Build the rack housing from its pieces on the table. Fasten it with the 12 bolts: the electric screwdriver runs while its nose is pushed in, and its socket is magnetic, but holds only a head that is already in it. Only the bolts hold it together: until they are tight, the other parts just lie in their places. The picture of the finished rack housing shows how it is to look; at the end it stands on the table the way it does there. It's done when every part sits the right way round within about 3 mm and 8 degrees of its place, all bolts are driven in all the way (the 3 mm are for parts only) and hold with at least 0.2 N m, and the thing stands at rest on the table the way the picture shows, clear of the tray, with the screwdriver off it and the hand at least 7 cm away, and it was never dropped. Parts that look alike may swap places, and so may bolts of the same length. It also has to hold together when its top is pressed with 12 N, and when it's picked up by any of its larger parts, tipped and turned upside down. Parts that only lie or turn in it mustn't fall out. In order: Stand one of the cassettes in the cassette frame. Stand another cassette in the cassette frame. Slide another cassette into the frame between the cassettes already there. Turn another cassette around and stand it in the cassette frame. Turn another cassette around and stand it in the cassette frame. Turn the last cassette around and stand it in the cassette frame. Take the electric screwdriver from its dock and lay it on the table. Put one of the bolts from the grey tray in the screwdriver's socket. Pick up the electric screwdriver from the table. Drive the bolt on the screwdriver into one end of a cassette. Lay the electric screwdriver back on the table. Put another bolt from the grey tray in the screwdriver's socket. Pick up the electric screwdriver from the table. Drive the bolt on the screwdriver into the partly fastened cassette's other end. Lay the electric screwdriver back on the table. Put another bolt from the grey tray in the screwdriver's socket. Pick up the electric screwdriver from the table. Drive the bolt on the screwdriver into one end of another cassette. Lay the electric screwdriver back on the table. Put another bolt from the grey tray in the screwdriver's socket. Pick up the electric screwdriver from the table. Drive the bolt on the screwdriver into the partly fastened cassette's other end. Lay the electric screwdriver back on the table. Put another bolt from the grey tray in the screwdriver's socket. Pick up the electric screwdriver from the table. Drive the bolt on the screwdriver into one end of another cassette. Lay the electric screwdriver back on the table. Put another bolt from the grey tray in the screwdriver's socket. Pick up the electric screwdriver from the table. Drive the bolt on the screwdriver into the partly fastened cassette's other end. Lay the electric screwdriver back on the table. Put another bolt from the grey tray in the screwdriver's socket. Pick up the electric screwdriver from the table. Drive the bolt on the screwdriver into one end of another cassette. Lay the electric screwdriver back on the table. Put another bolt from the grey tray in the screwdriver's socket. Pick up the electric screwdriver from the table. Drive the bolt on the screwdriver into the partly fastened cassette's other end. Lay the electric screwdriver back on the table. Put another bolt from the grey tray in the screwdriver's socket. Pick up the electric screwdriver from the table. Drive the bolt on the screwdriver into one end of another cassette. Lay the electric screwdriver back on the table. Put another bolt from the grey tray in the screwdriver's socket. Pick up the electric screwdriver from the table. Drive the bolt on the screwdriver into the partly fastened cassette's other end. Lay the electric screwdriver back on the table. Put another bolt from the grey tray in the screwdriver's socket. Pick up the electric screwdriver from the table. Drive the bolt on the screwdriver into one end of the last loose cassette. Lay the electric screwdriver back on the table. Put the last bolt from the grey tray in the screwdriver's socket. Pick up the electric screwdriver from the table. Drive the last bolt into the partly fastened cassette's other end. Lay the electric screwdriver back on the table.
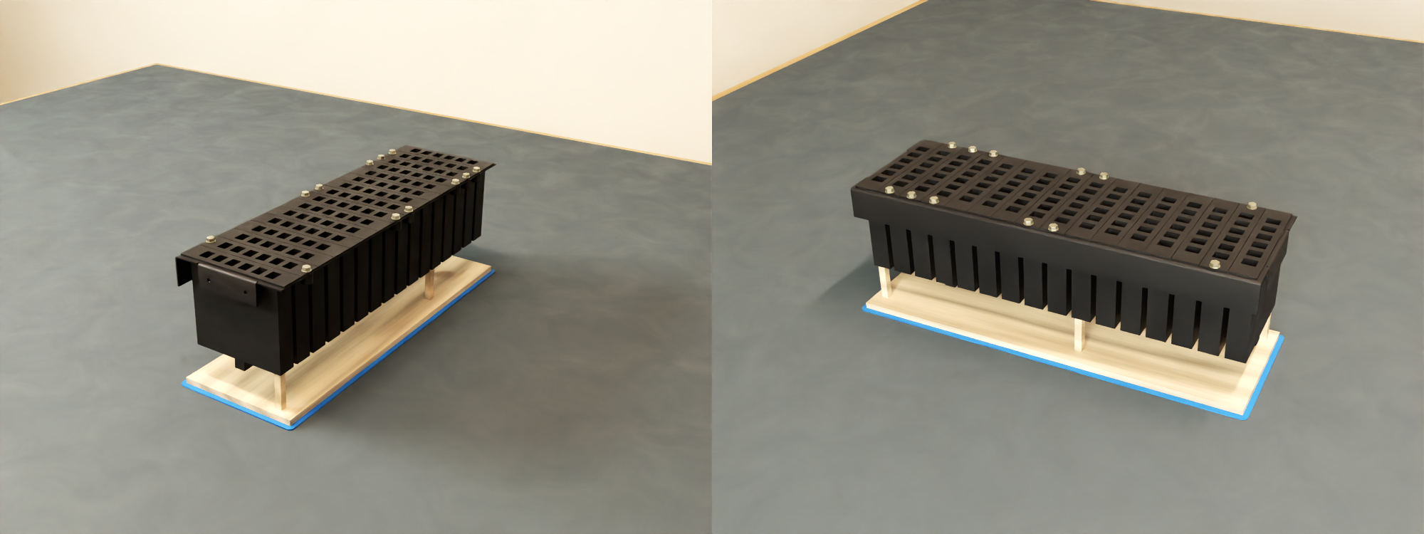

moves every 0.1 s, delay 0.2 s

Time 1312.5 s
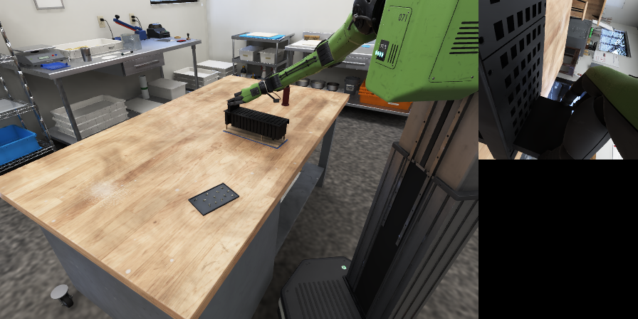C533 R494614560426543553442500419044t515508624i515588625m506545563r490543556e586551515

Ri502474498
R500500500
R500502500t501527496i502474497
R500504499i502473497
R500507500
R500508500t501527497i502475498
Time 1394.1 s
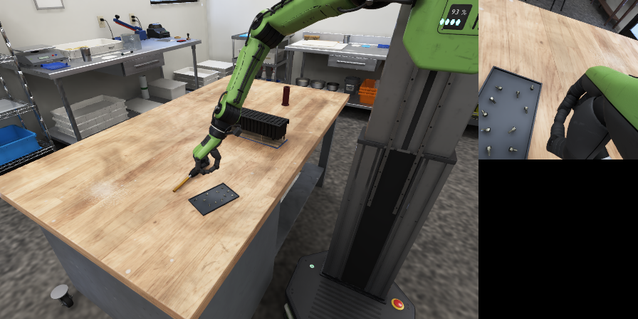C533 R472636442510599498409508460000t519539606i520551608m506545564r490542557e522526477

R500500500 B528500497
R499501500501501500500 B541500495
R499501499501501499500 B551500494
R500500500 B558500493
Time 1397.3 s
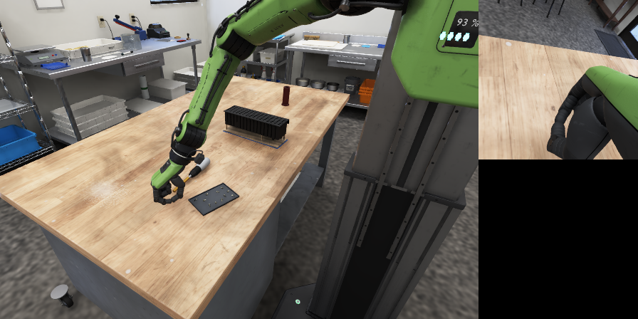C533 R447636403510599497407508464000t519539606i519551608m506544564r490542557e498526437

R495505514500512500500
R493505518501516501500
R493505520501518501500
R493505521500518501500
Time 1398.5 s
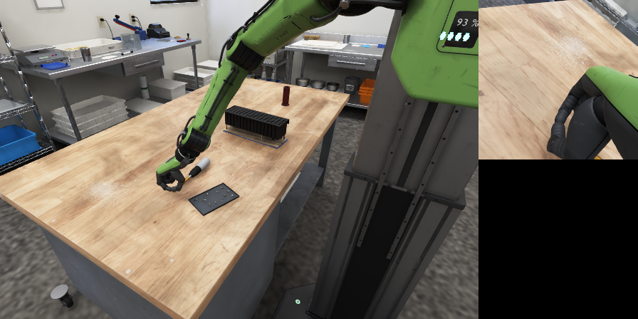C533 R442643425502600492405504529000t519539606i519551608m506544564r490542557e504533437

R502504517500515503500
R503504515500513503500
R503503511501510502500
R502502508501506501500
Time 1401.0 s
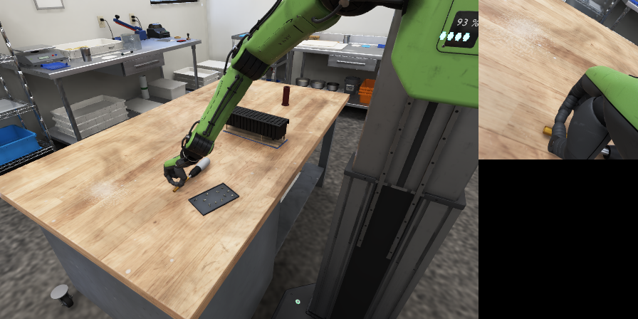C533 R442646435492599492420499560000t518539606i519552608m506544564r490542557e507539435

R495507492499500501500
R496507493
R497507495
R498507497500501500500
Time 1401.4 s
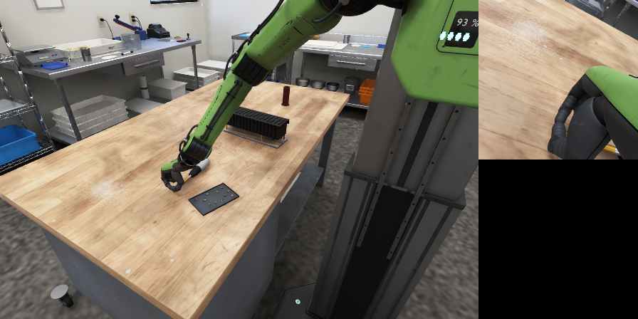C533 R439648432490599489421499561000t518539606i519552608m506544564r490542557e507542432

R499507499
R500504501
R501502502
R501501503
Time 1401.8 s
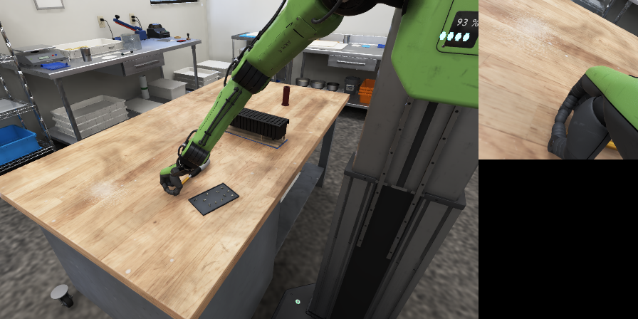C533 R438651431490599488421499562000t518539606i519552608m506544564r490542557e508546429

R501500502
R501499502
R501499502
hold
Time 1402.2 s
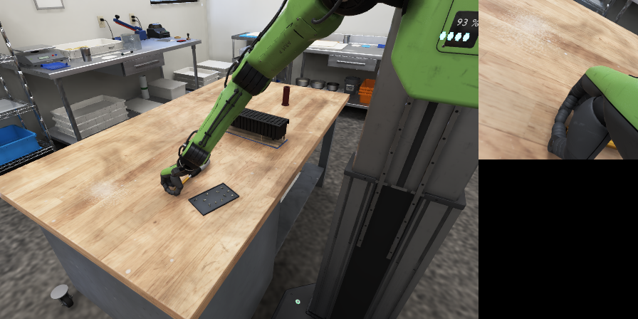C533 R439652432490599488421500562000t518539606i519552608m506544564r490542557e508547429

R501500501
R500500501501500500500
R500500502502499500500
hold
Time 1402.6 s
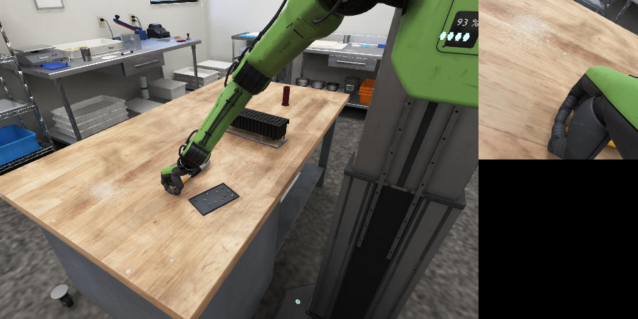C533 R439652432490599488421500562000t518539606i519551608m506544564r490542557e508547429

hold
R501498501501499500500
R502498501502498499500
R502498500t499504498
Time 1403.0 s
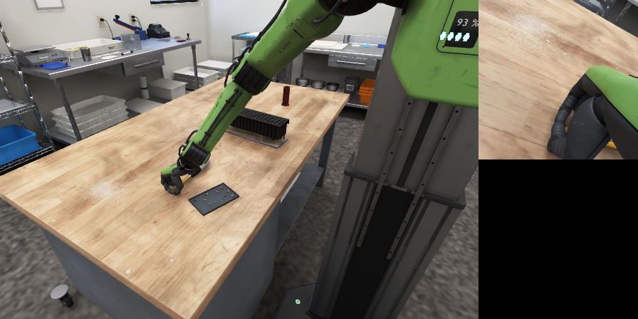C533 R439652432491599490421499561000t519539606i519551608m506544564r490542557e508547429

R502499499501499499500
R502499499501500500500
R503500499
R503500500501500499500
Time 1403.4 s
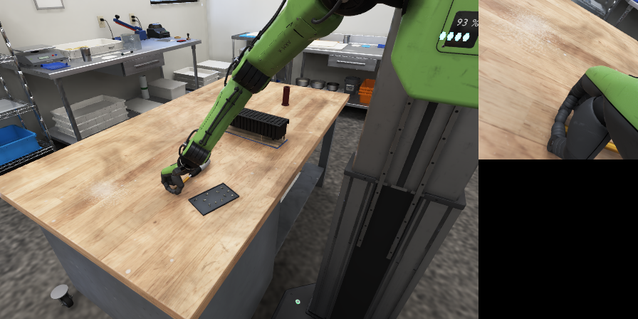C533 R439651433492599492420498559000t518539606i519552608m506544564r490542557e508546430

R502501500502499499500
R502501500
R503500500
R503500500501500500500
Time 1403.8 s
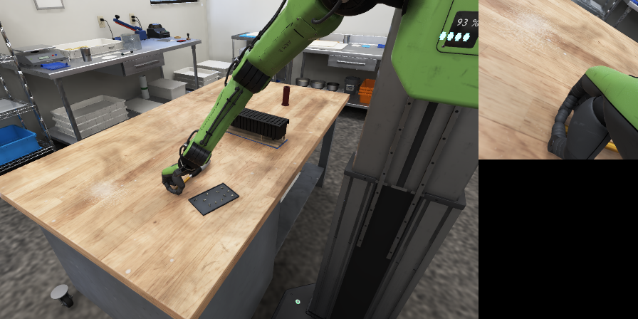C533 R440651432493600494419498559000t518539606i519552608m506544564r490542557e508546430

R502500500502499499500
hold
R501500500502499499500
R500500501502499499500
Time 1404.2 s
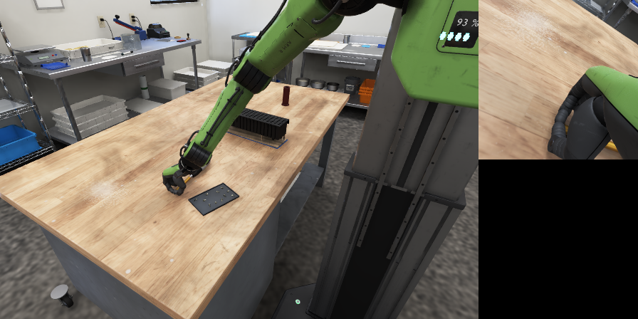C533 R441652432494600496419498559000t518539606i519552608m506544564r490542557e509546430

R499500501502499500500
R499500502501499500500
R499500502
R499499503499500500500
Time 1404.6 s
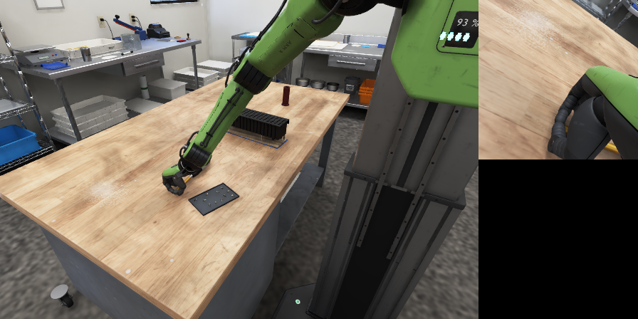C533 R441652432495600498418497557000t518539606i519552608m506544564r490542557e508546429

R499499502498501501500
R499500502498501501500
R499500502498501501500
R499500502498501501500
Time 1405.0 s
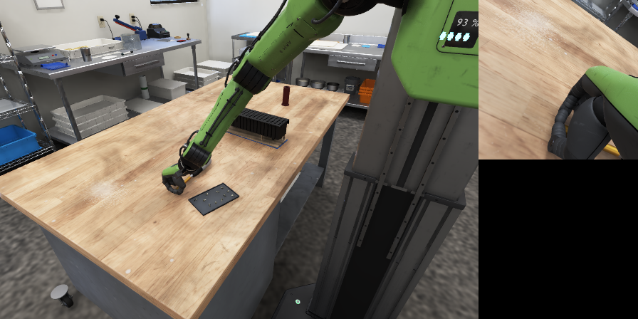C533 R441652433494600497418497557000t518539606i519552608m506544564r490542557e508546430

R499500502498501501500
R499500502
R499500502
R499500502501499500500
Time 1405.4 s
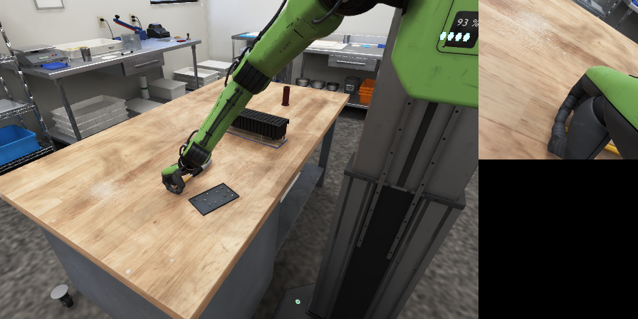C533 R440652434493600494419498559000t518539606i519552608m506544564r490542557e508546429

R500499501502498500500
R500499500502499499500
R501499500502499499500
R502500500
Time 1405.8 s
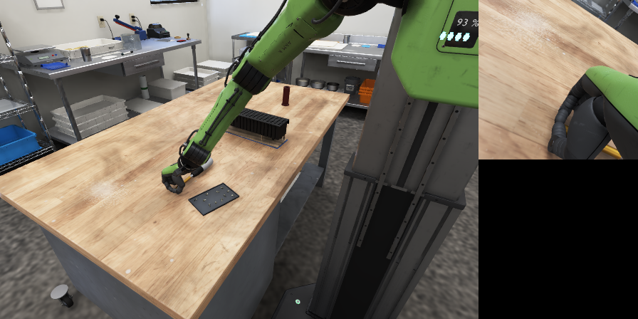C533 R440652434494600495418497558000t518539606i519552608m506544564r490542557e508546429

R501500499500500500500
R500501498499501501500
R498501497498501501500
R497501495
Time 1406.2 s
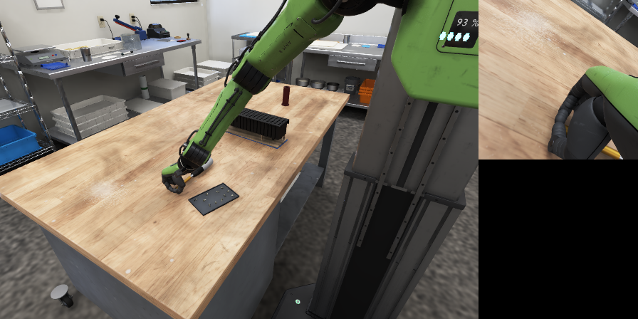C533 R440652434494600497418497557000t518539606i519552608m506544564r490542557e508546429

R497500494
hold
Ri501496498
hold
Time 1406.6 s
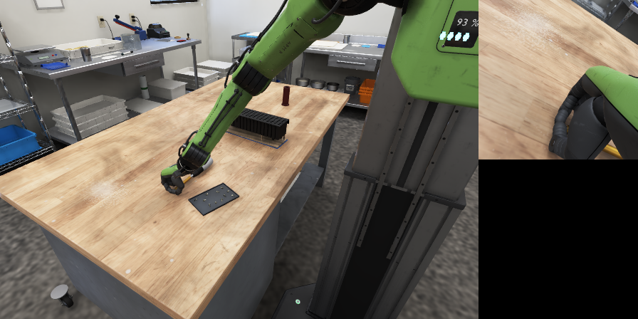C533 R439652433493600495418497558000t517540606i519551608m506544564r490542557e508547428

hold
hold
hold
R501498500t501502499i500498498m500500501r500500501
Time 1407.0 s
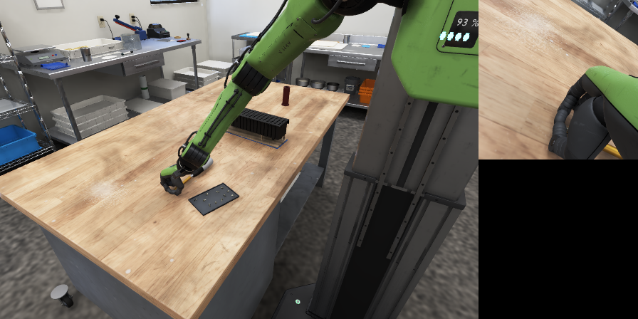C533 R439652432493600495418497558000t517540606i520551608m506544564r490542557e508547428

R501494501t500497500i499504499m500499505r500499504
R501490502499500501500t500493502i498510500m500500506r500498507
R501488504498500501500t500491502i498512501m500500508r500498507
R503487506498501501500t500494501i499508501m500500505r500499505
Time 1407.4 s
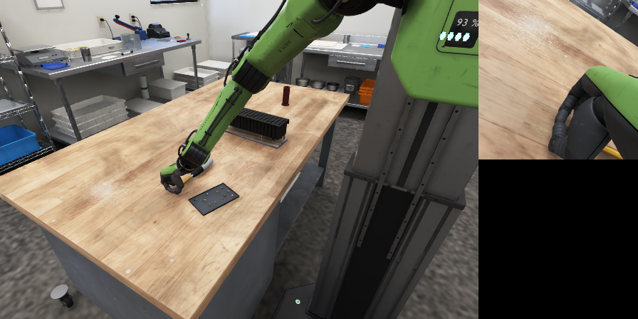C533 R439650433493600495418497558000t518539606i519552607m506544567r490541560e508546429

R505488507498501501500t500497499m500499503
R505490509499501500500m500500501
R505492510499502500500
R505493510499502500500
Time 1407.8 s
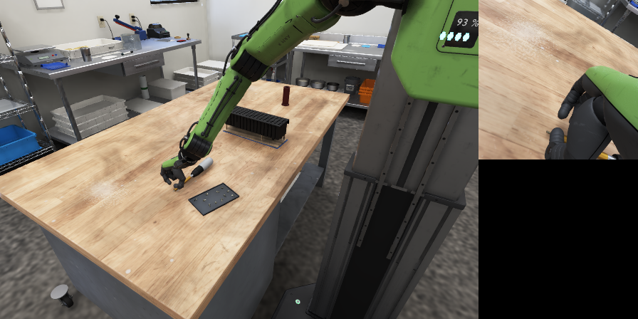C533 R441645435492599493419498559007t517531606i518562608m506543574r490540566e507539435

R505495508499502500500
R504496506
R503497504
R503498503
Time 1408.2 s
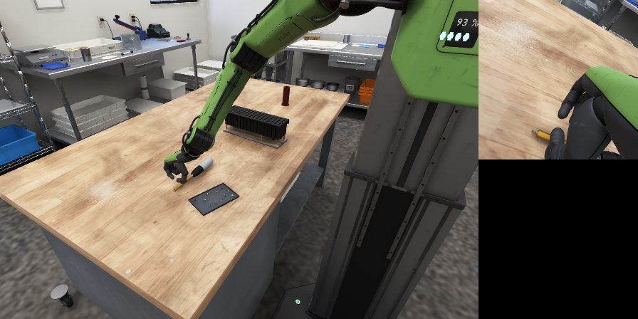C533 R443643439492599492421499561007t517531606i518563608m506544574r490540566e506535438

hold
hold
hold
hold
hold
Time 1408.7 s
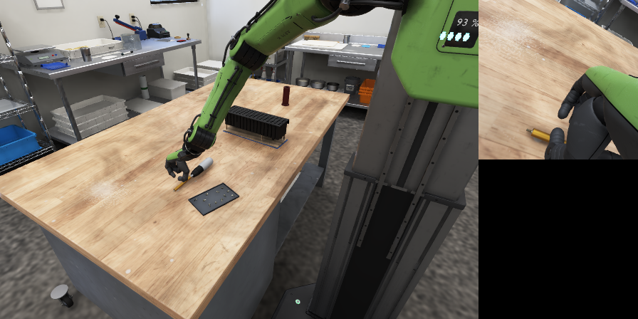C533 R443642440492599492421499561007t517531606i518563608m506544574r490540566e506533438

hold
hold
hold
hold
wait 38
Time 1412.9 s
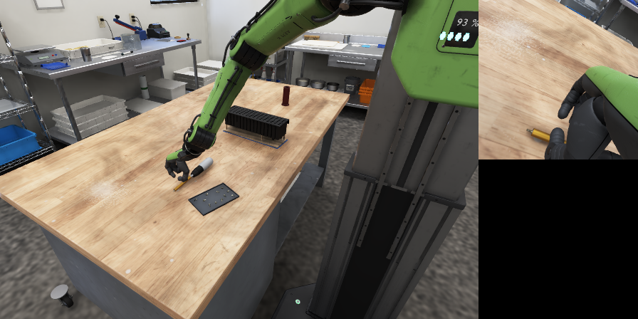C533 R443642440492599492421499561007t517531606i518563608m506544574r490540566e506533438

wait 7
Rt501496506i499505507m499500506
Rt500485515i500519516m499503522
Rt500470517i502533516m498525543
Rt498466511i505532508m500557543
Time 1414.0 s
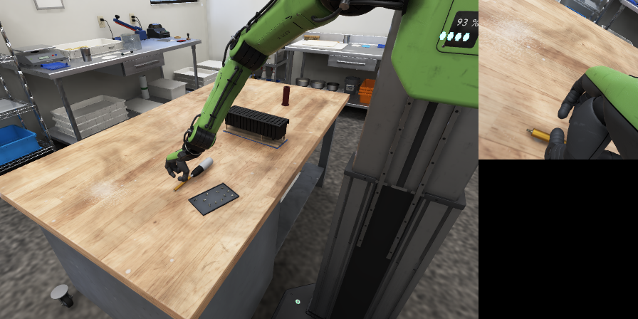C533 R443642440492599492421499561009t518530607i518564610m506544575r490540566e506533438

Rt499472502i506522500m501558526
Rt498485499m502532507
Ri502504499m501514499
Ri501502500
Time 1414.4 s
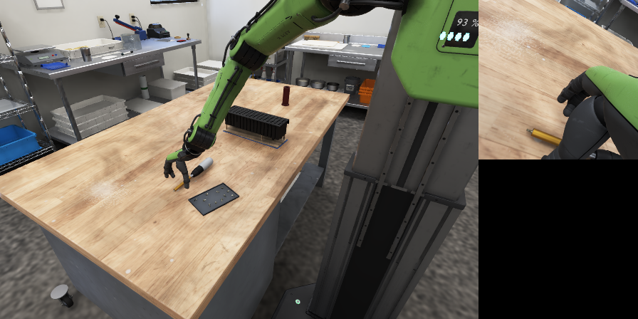C533 R443642440492599492421499561088t516494624i522601625m505593626r490540566e506533438

hold
hold
hold
hold
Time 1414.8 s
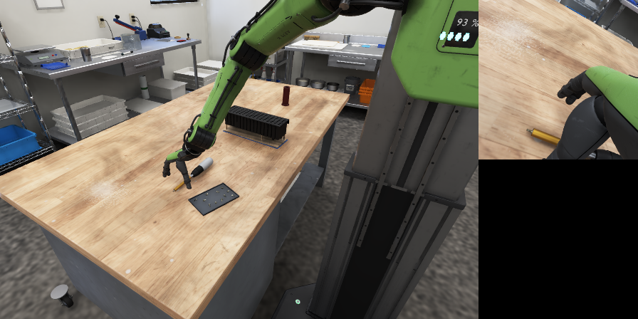C533 R443642440492599492421499561096t515488623i524606624m506606625r490540566e506533438

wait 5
R498498495499499500500t500512501i500490501m500492500
R494496485497496500500t500516501i500485501m500487500
R489493473495491500500t500515500i500487500m500487500
R485490461494487500500t500512500i500489500m500487500
R482487455494485500500i500489500m500488500
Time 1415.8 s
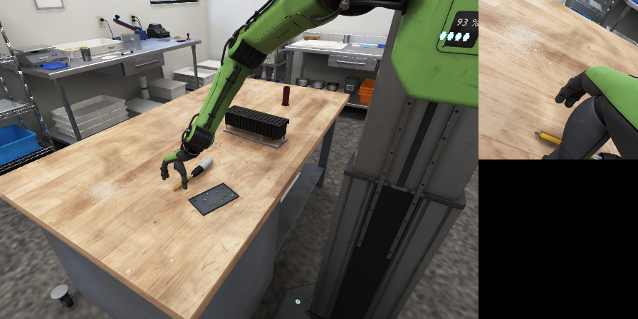C533 R442641436492599488418501558079t515501624i524593625m506597625r490540566e505532438

R482486454493484500500t500507500i500494500m500489500
R482485454493483500500t500505500i500495500m500495500
R483484455493483501500t500502500i500499500m501500500
R484484455493484501500t500506500i500496500m500499500r500500498
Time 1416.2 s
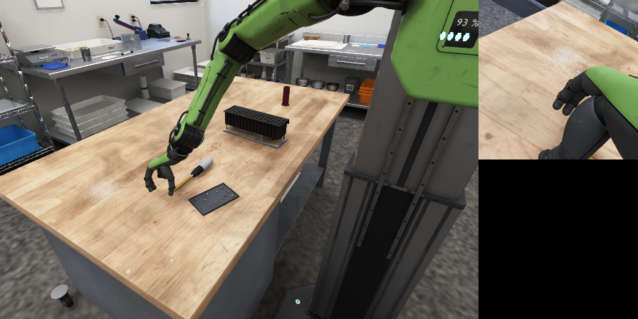C533 R434635416496597478407505538056t515511624i524583625m506582625r490540566e499529437

R487485453492483502500t500507500i500496500m500497500r500500497
R489486454493484503500t500507500i500496500r500500497
R491487459494486503500t500497500i500501500m500499500r500500502
R494489467495489503500m500501500
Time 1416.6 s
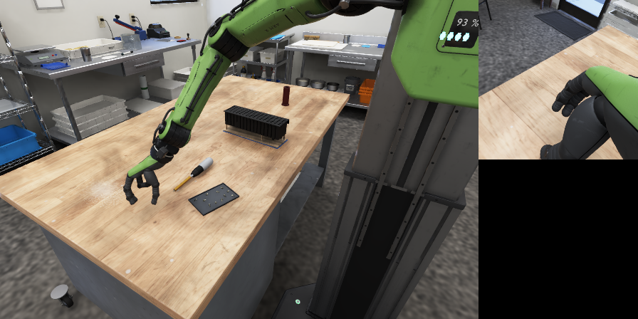C533 R428628396501594467401506513047t515518624i524578625m506580625r490540564e493526434

R497493476496492502500
R499497485497495502500
R499499494
hold
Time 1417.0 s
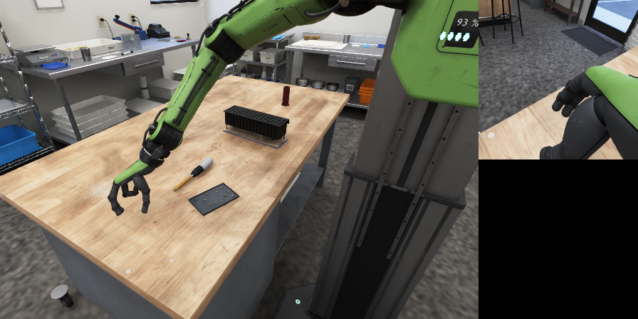C533 R426624383503592462400502497051t515514624i524580625m506580625r490540566e491527431

hold
hold
B500500499
R501500503500501500500 B500500493
R500502509501502499500 B500500481
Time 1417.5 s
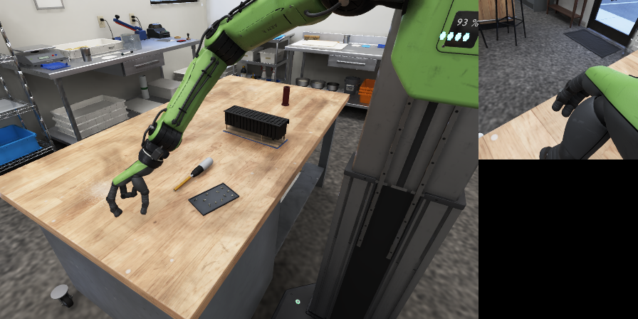C533 R426624382503592461400501496052t515514624i524580625m506581625r490540566e491528431

R499504519501503498500 B500500466
R499505528500505497500 B500500453
R501505531501506497500 B500500443
R503505528501505498500 B500500435
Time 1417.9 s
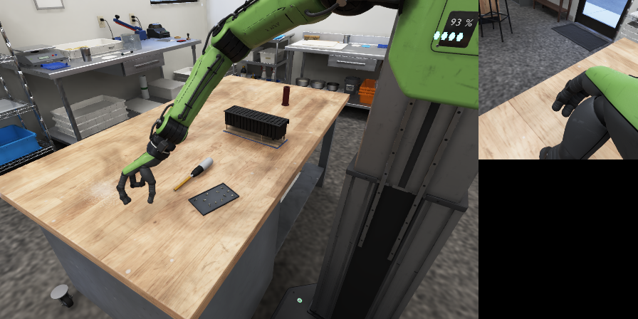C533 R427625399500592462400503507052t515514624i524580625m506581625r490540566e495527436

R504504523500504498500 B500500428
R505503519500503498500 B500500425
R504502513500502499500 B500500425
B500500428
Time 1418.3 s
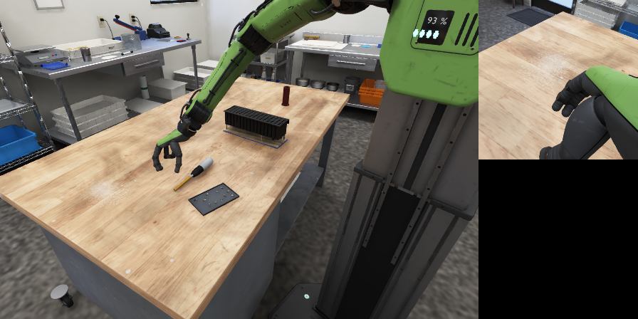C533 R441627442494593463406507534052t515514624i524580625m506581625r490540566e511526454

R499500498 B500500434
R496498491501499501500 B500500441
R493497486501498501500 B500500451
R489496482501496502500 B500500464
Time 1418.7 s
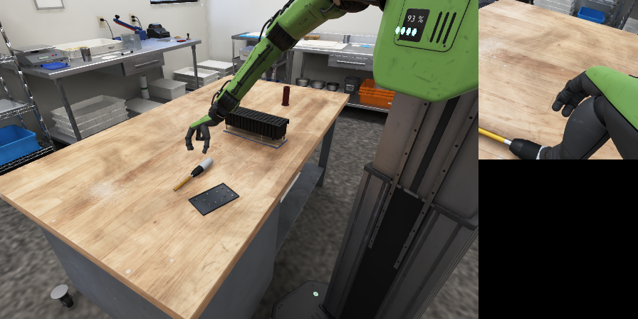C533 R461628473486592465416507553052t515514624i524580625m506581625r490540566e533526469

R486495477500495502500 B500500477
R485494474501495503500
R484494474501495503500
R488495478501496502500
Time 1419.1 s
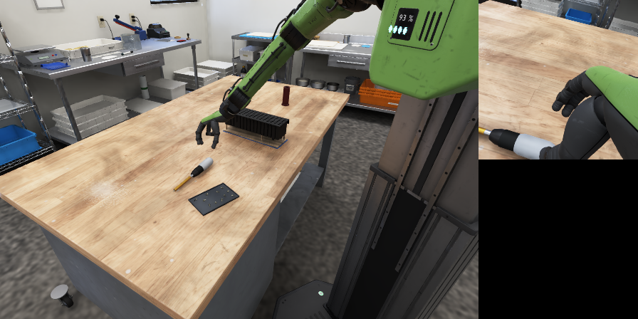C533 R467626477482592466418505557052t515514624i524580625m506581625r490540566e544527474

R494497486500497501500
R497498494
hold
hold
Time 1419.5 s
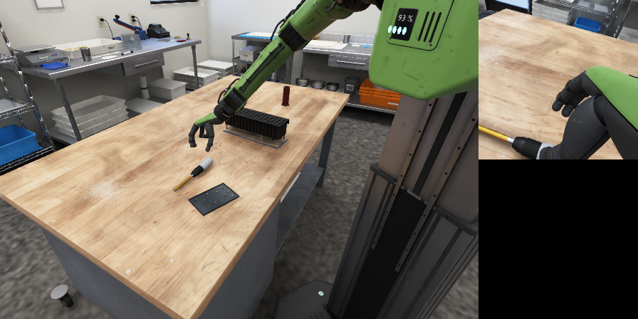C533 R462624469481592466415502552052t515514624i524580625m506581625r490540566e543527474

R499500500500500500500
hold
hold
hold
